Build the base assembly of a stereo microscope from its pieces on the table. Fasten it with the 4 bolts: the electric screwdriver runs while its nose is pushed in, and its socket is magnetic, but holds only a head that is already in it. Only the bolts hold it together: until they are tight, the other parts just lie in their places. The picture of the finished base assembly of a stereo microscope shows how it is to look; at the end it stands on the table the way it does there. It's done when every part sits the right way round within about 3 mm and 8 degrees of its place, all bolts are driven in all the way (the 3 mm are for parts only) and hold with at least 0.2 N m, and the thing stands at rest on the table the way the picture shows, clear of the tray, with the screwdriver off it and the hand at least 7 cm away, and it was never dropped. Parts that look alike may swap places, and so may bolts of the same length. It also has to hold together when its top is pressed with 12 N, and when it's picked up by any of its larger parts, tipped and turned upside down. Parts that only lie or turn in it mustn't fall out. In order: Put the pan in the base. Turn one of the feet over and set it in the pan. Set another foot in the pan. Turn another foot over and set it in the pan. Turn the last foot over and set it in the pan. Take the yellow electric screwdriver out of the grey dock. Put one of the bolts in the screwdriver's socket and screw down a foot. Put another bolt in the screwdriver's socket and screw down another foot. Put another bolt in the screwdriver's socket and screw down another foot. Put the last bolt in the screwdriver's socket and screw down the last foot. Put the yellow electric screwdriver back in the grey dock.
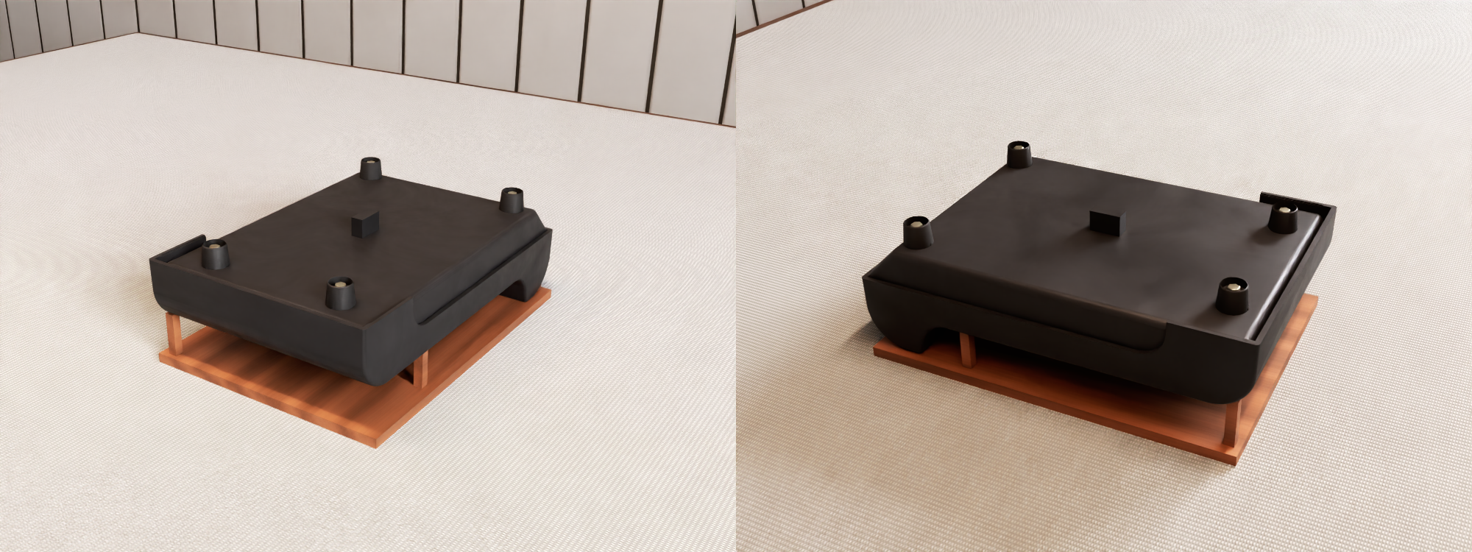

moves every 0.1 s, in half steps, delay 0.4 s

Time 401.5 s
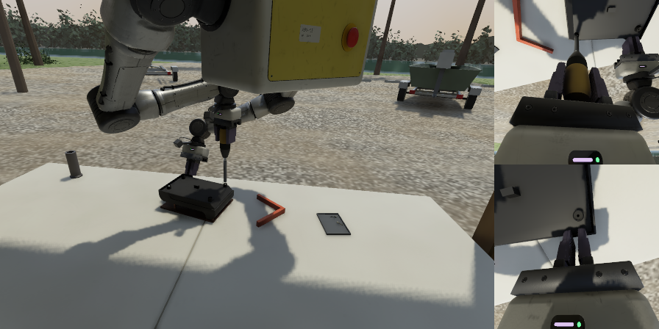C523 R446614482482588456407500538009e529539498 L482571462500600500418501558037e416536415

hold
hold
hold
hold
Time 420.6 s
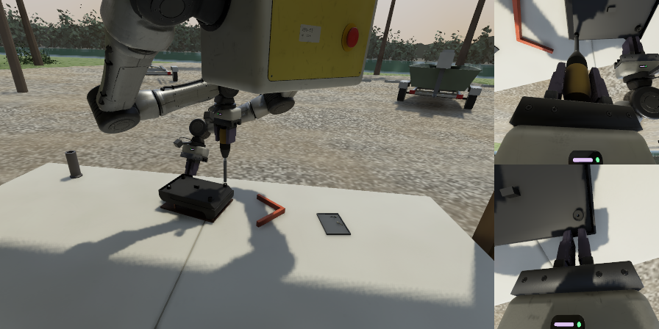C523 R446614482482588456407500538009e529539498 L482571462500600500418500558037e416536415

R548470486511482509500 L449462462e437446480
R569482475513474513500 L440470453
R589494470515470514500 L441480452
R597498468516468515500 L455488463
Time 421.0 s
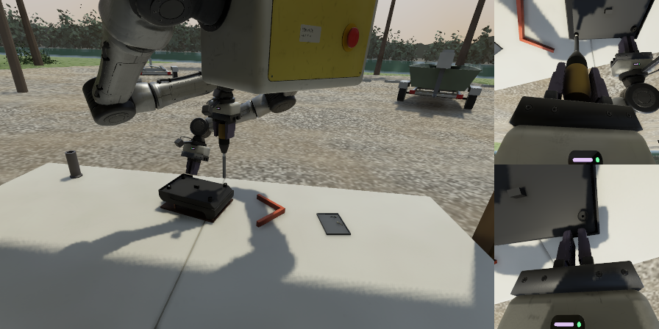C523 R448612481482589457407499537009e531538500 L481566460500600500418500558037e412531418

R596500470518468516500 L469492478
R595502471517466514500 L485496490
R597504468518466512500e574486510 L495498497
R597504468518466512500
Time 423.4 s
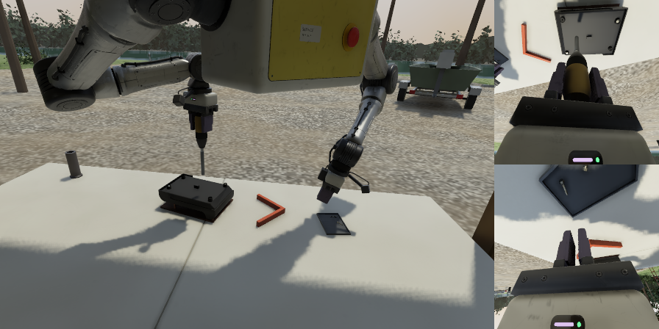C523 R568616443471596504470495405009e618520493 L464558448501600500418501558037e395521406

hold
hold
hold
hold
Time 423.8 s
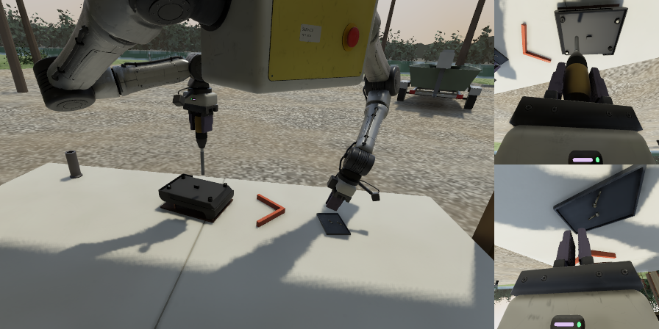C523 R574621441470595506477499403009e618522491 L464558448500600500418501558037e395521406

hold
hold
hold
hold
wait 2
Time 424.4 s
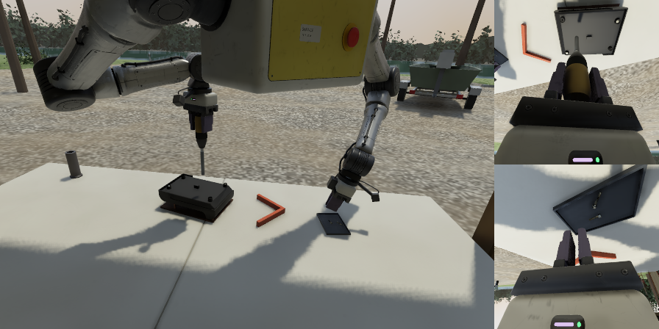C523 R574621441471595506477499403009e618522490 L464558448500600500418501558037e395521406

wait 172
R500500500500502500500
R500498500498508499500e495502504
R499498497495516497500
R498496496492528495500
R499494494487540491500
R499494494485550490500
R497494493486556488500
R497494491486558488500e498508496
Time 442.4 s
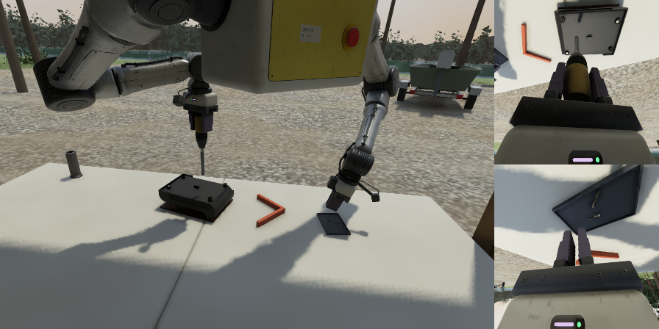C523 R574621441472596506471498404009e618523491 L464558448500600500418501558037e395522406

R497496491489558488500
R495496492490558486500
R497496491492558487500
R497500491493554488500
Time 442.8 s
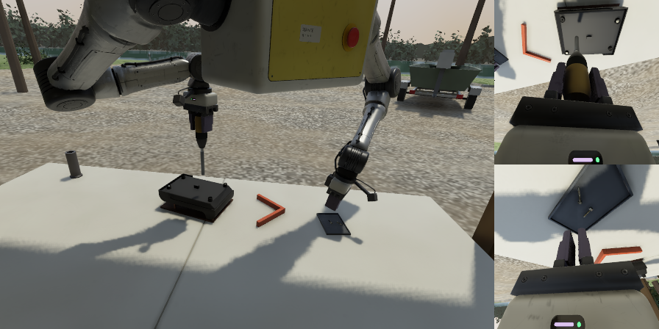C523 R573619439482598505439492421009e619523489 L464558448500600500418501558037e395521406

R498506492495546490500
R499512494497534493500e492514495
R499516497498522496500
R498514499499512497500
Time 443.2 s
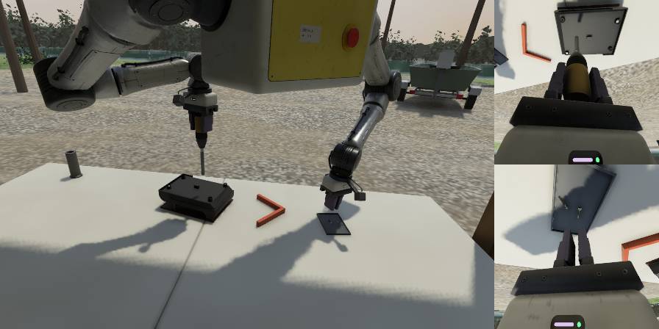C523 R573618437493600503410495457009e618526488 L464558448500600500418501558037e395522406

R501510498
R500506500
hold
hold
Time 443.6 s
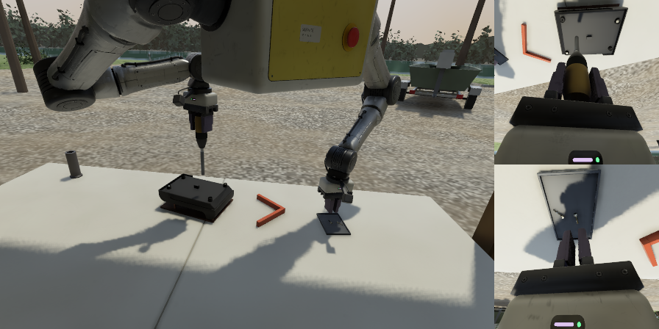C523 R572621436500600501401500483009e617529486 L464558448500600500418501558037e395521406

hold
hold
hold
hold
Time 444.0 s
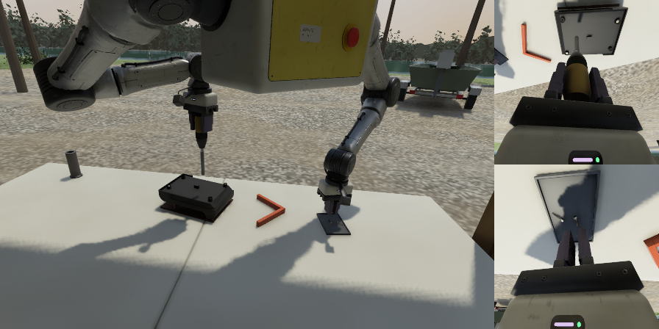C523 R572622436501600501401501485009e617530485 L464558448500600500418501558037e395521406

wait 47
R500502500
R499510502500496500500
R496518502500494500500
R496526502500492500500
R496530502500492500500
R499526502
R498518499
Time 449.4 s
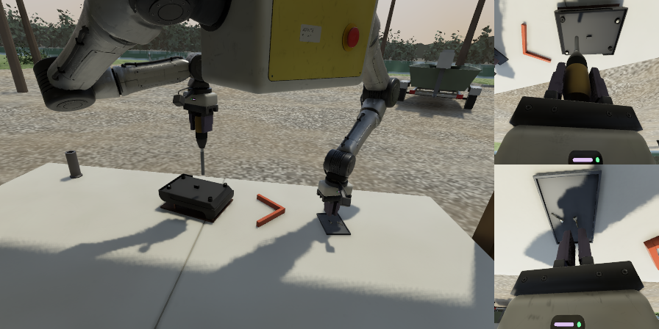C523 R572624436501600501401501483009e616530485 L464558448500600500418501558037e395521406

R500510500
hold
R500502500
R500502500500500500491
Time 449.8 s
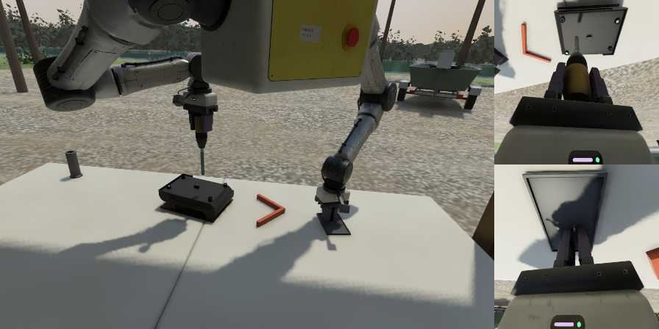C523 R572629436500600501402501479009e614533484 L464558448500600500418501558037e395521406

hold
hold
hold
hold
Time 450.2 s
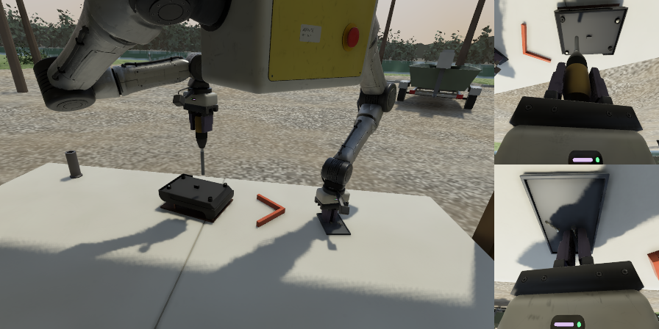C523 R572630436500600501402501479009e614534484 L464558448500600500418501558037e395521406

hold
hold
hold
hold
hold
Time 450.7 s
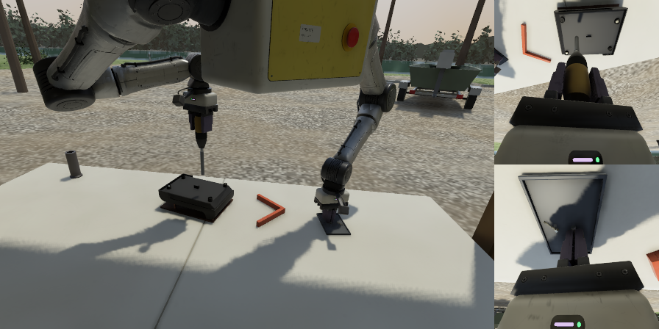C523 R571630436500600501402500479002e614534484 L464558448500600500418501558037e395521406

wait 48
R500498500 L502496501
R499490502 L507492504500504500500
R492478505499506504500 L512486510500508500500
R482468512498514513500 L521480519502512501500
R466464519495524523500 L530478524500516500500
R447464530489536531500e517466514 L537480527500520500500e522478550
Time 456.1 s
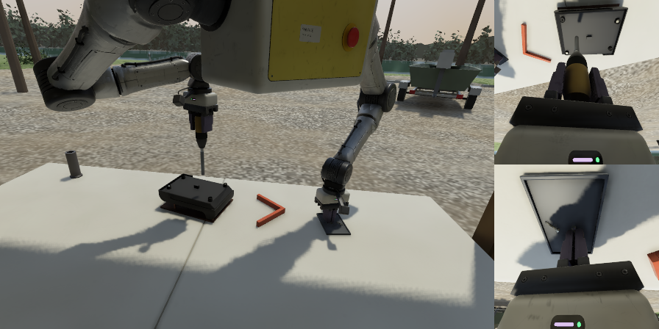C523 R572630436501600501402501479002e614534484 L465558448500600500418501558037e395521406

R433470537485544538500 L541482529500520500500e522462557
R425476542482546543500 L542484530500520500500e526464555
R425478542477546542500 L542486530501520498500
R425478542473546542500e526492474 L542488530501520498500
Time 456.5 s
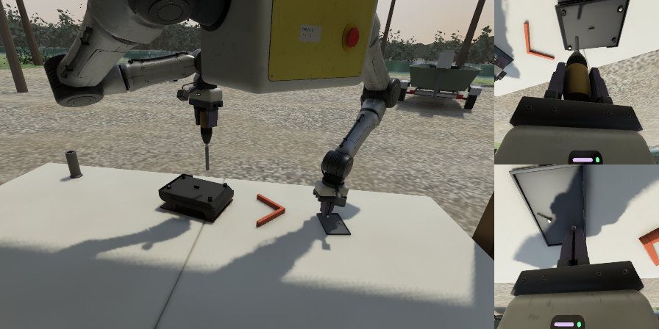C523 R567624439491600500401491490002e617529485 L469554451500600500424500565037e399520412

R424480543470544542500e533504457 L540490531502520501500
R425480542467542540500e527514448 L540490531502520501500
R424478543462540540500 L541490529500518500500
R424478543459538540500e503532454 L542490530500518500500
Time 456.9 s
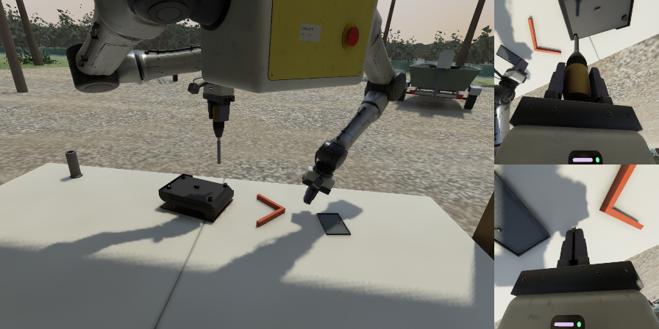C523 R552618447461592494411464526002e621524487 L478551458501600500435500576037e405513424

R424480543458534539500 L542492530500520500500
R423480541453530539500 L542494530500520500500
R422480542450526539500e456534524 L541498529500518500500
R421480544449524538500e442530546 L536504526503516499500
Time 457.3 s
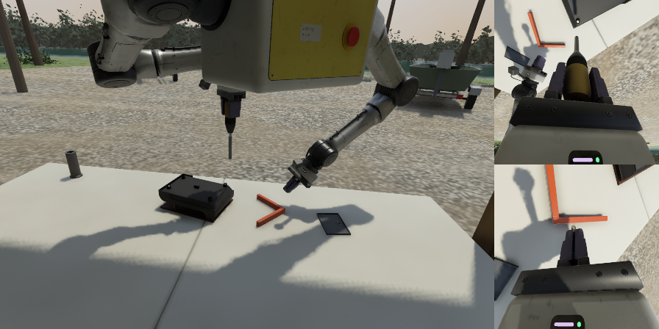C523 R535613456433573490438452563002e625526478 L487549465500600500447500585037e413511432

R425482542451520535500e432524553 L526510519503512499500
R430482533452514533500e428520556 L514514512500508500500
R445486526461510527500e437516545 L506514506
R462492518474506519500e452510533 L502508501
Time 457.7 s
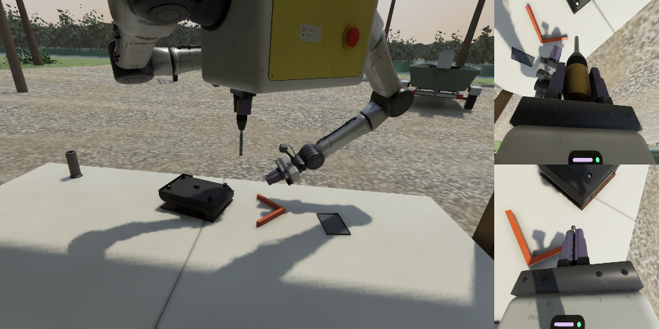C523 R518609465412546487469466589002e620534476 L497549471500600500460500592037e422510440

R480496506485502509500 L501504498
R493498503
R500500500
hold
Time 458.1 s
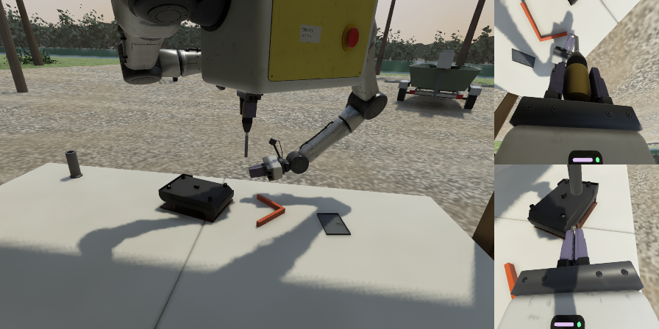C523 R503605474403518487486494599002e605539487 L500552474500600500466500594037e426510441

hold
hold
hold
hold
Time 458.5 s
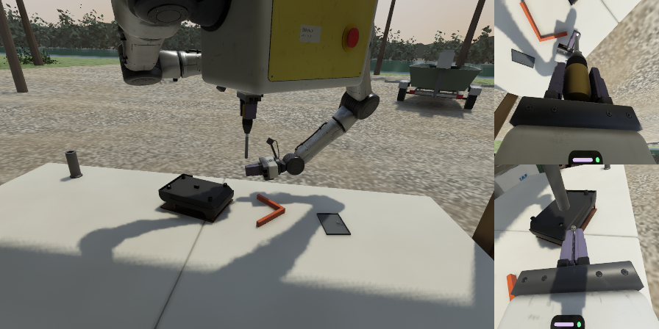C523 R500604475402513487487500599002e601539490 L501553474500600501466500594037e426511441

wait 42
L499504502
L499514502
L499524502
L501528503
L502522501
R500498500 L504512501
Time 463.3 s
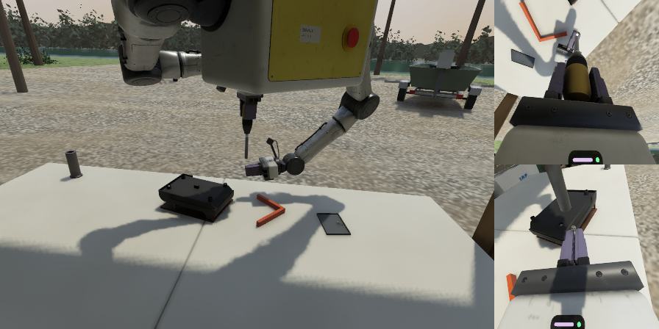C523 R500604475402514487487500599002e601539490 L500554474500600500466500594037e426511441

L502504501
L498500503
L493500503
R499500502499500502500 L493500500
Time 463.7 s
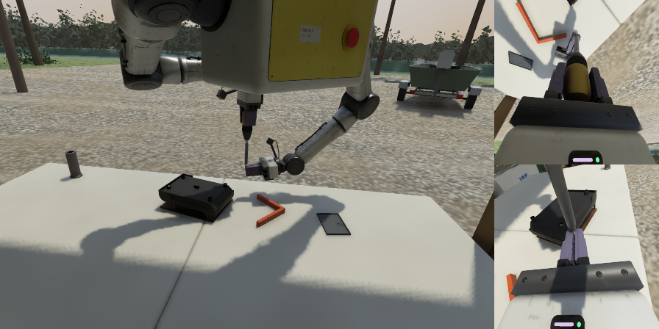C523 R500604475402514487487500599002e601539490 L501559475500600500466500594037e427514440

L498500496
L501500496
L504500498
L504500501
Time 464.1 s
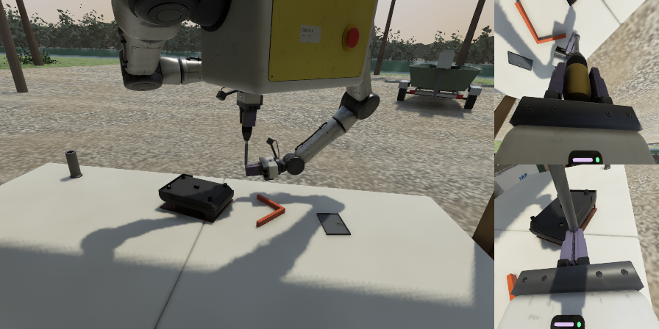C523 R500604475402514487487500599002e602539490 L500560475500600500466500594037e427514440

R500498500 L503500502
L499498504
L496498502
L496498499
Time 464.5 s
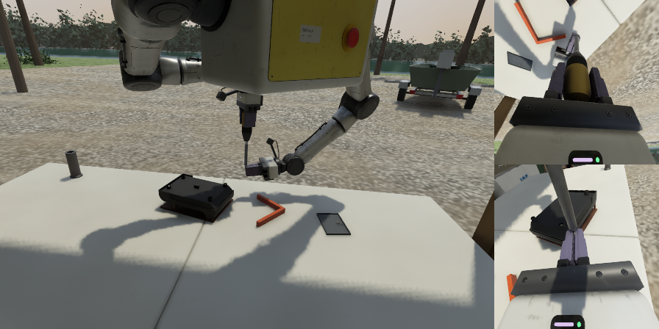C523 R500604475402513487487501599002e601539490 L500560474500600501466499594037e426514440

R500500500 L498498496
L502500497
hold
L502498501
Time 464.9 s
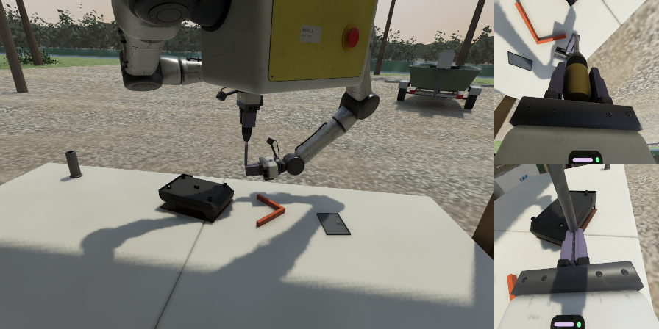C523 R500604475402513487487501599002e601539490 L500560475500600500466500594037e427514440

L501498503
L501500503
L501500503
hold
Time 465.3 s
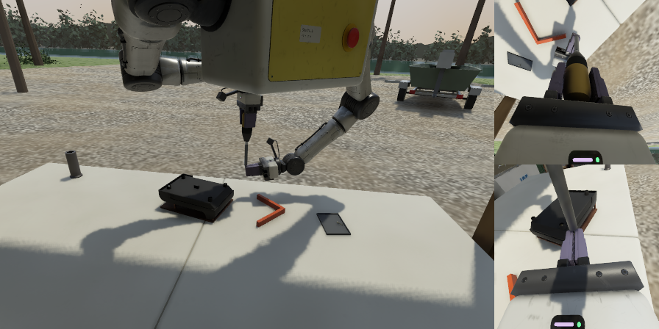C523 R500604475402513487487501599002e601539490 L500560474500600501466499594037e426514440

hold
hold
hold
hold
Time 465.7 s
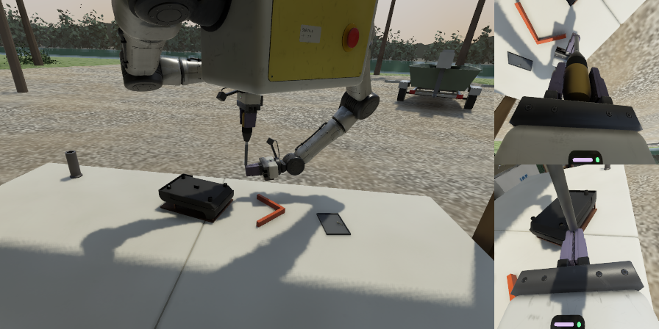C523 R500604475402513487487501599002e601539490 L500560475500600500466500594037e427514440

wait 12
L500500500500510500500
L498498499500536500500
L498498499500562500500
L498498499500580500500e492468509
L499498497500590500500
L499498497500592500500
L499498497500590500500
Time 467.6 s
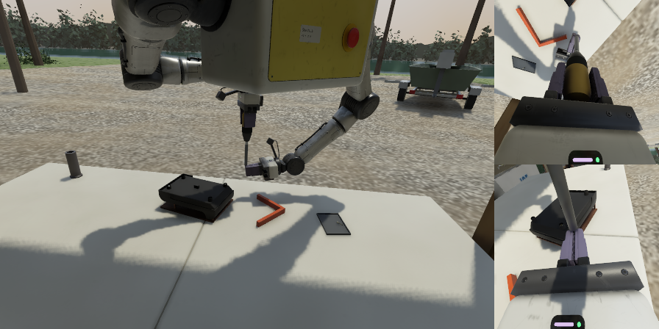C523 R500604475402513487487501599002e601539490 L500560475500600500478500598037e427513440

L500498500500582500500
L500498500499564502500
L500500500499534502500
L498500499498512499500
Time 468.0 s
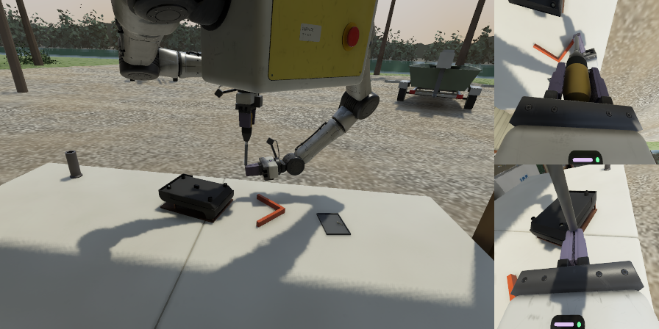C523 R500604475402513487487501599001e601539489 L500560475501600501542499591037e425507442

hold
hold
hold
hold
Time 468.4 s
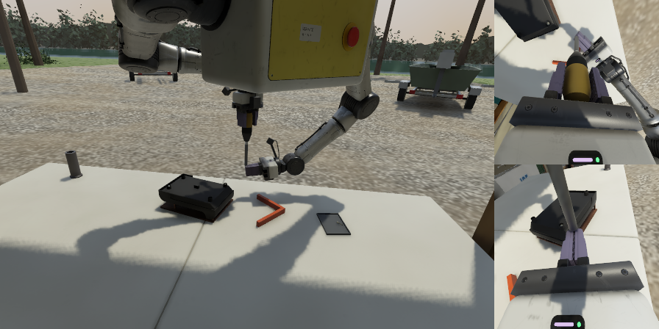C523 R500604475402513487487501599001e601539490 L500560474501600501578499562037e425503444

hold
hold
hold
hold
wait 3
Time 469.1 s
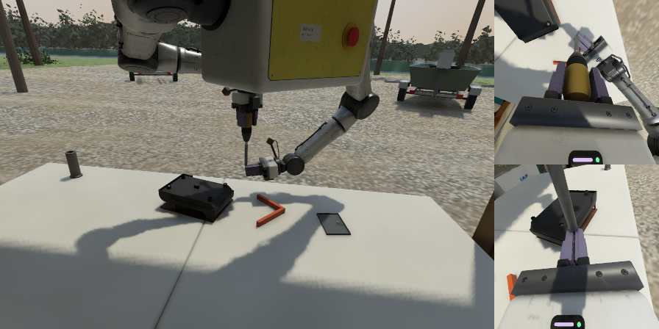C523 R500604475402513487487500599002e601539490 L500560474501600501579498561037e425503443

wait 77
R500500500500500500514
R500500500500500500510
hold
hold
hold
hold
hold
R503502502 L502496501
R509504504 L502494501
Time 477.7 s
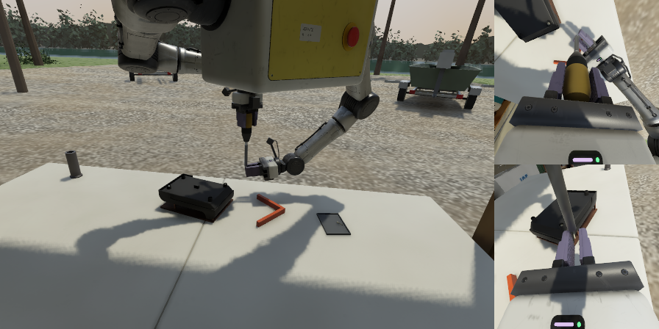C523 R500604475402513487487500599012e601539490 L500561474501600500579499561037e425503443

R511504505506500499500e503494507 L494490501
R507504507512502496500 L487484501
R486502510524502489500e499496504 L468482501
R461500513537502484500 L447482501
R435496512547502478500 L425486501
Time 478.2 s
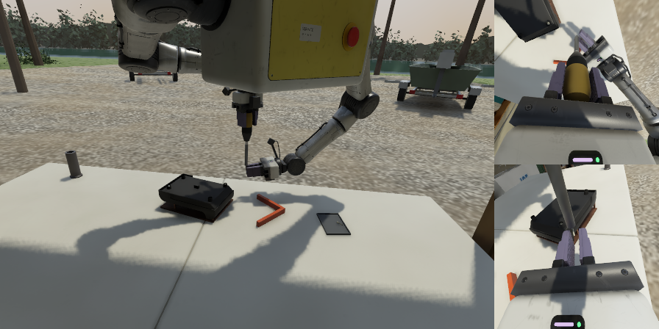C523 R502605475402513487487500599012e601539490 L500560474501600500579499561037e425503443

R421494511552500475504 L412492500
R418492509554496473500 L407498499
R417492510554494473500 L406500501
R419494511553494470500e438580393 L406502501501500503500e441480455
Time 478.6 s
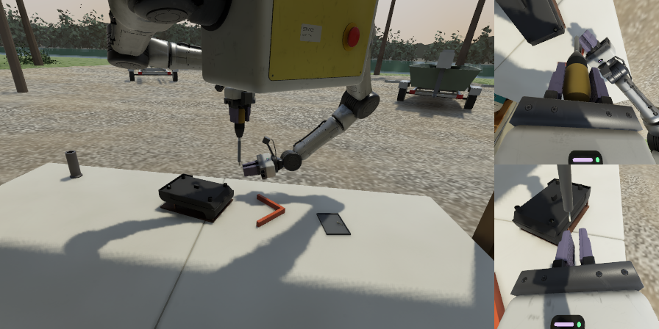C523 R496605478403525493487479597012e601539490 L491556475501600500579499561037e419500441

R416496515552492467500 L402504500
R414492518552488465500 L401508505
R414492515550486461500 L404514504
R417496513547484461494 L415520502
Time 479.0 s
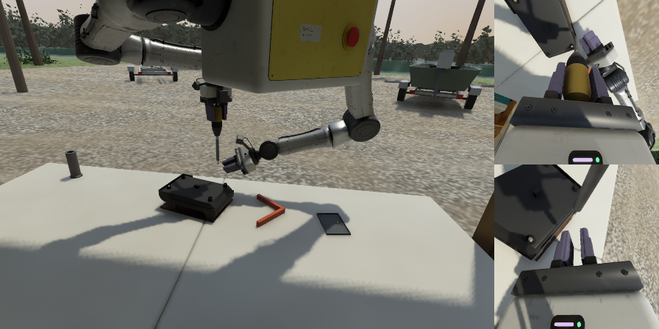C523 R478604479411545503476446581016e597554470 L471556475502600500579499561037e405498431

R423504512543482464500 L432528501
R437514512534484470500 L456530502
R455524507523488476500 L478528500
R476532501512492486500 L494522498
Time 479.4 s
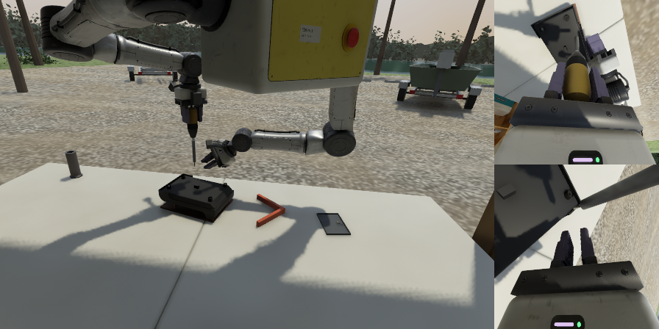C523 R459602482425564515451430552016e577565461 L450559475501600500579499561037e394495421

R491532499506498494500 L500514500
R502526501 L502506501
R503520499500500500500 L500502500
R503514499
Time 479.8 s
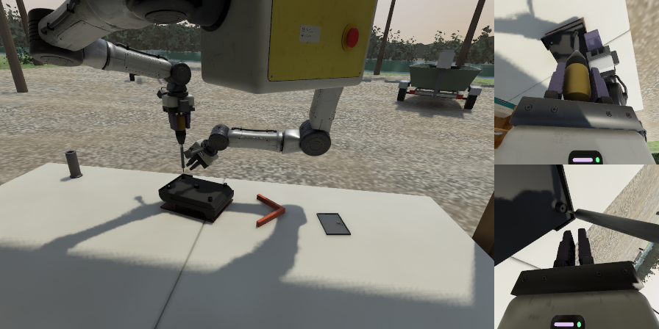C523 R446606484437574524432433530010e558566463 L442566475501600500579499561037e390498415

R501512498
hold
hold
hold
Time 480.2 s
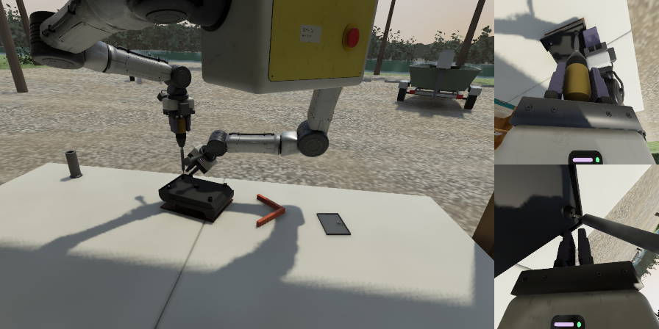C523 R446611484438574525431433528009e555566462 L442568475500600500579499561037e391499415

hold
hold
hold
hold
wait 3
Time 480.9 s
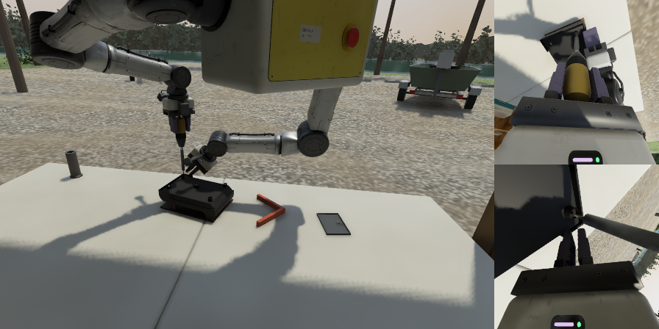C523 R446611484437574524432433528008e556566462 L442568475500600500579499561037e391499415

hold
hold
hold
hold
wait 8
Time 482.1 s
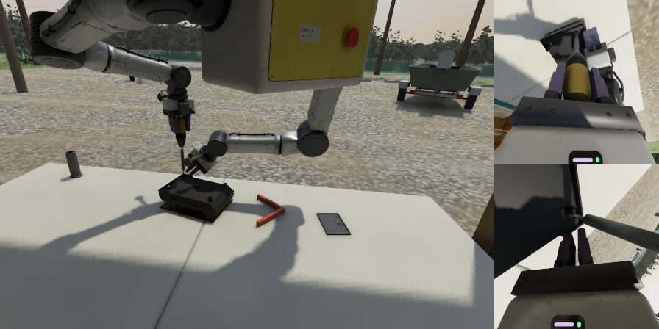C523 R446611484437574524432433528009e556566462 L442567475500600500579499561037e391499415

hold
hold
hold
hold
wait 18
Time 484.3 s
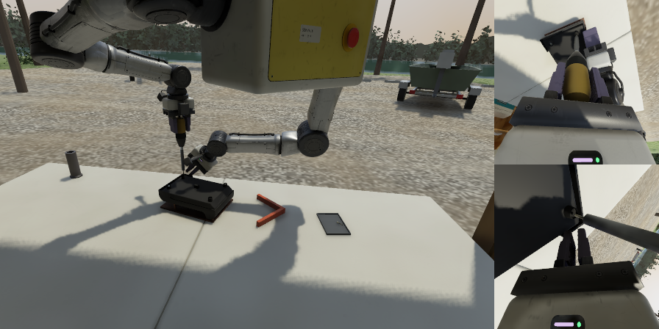C523 R446611484437574524432433528009e556566462 L442567475500600500579499561037e391499415

hold
hold
hold
hold
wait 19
